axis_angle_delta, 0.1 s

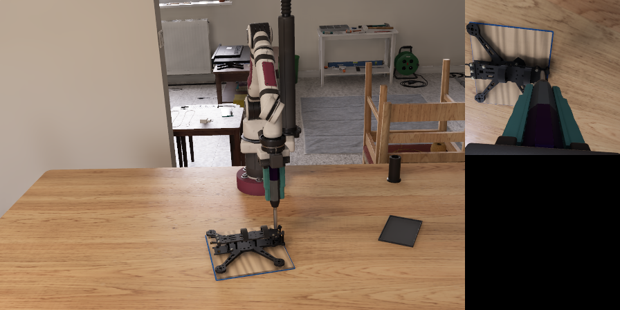R 384 58 157, 0 0 -100, -26 96 0, 28. Camera 1703 94 830, -92 -10 -38, -9 99 -6

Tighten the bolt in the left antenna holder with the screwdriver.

position: 0.0 0.0 -0.3; rotation: 0.81 -0.58 -0.08 0.2; gripper: 0.0
